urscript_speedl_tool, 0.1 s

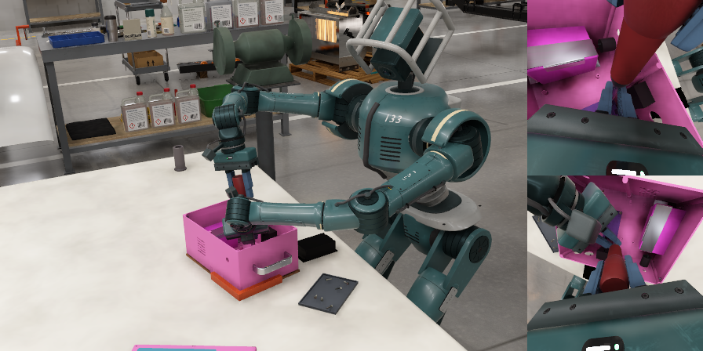R -87 645 1469, 14 98 -14, -86 19 48, 34. L -71 757 1449, 8 68 73, 99 -15 2, 11. Base. Camera 833, -2 38 93, 100 5 0

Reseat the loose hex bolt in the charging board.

speedl(in_tool([0.000, 0.000, 0.000, 0.00, 0.00, 0.00]), a=5) # right
rq_move(254) # right
speedl(in_tool([0.000, 0.006, 0.000, 0.47, 0.04, -0.30]), a=5) # left
rq_move(254) # left
set_base([0.000, 0.000, 0.00])
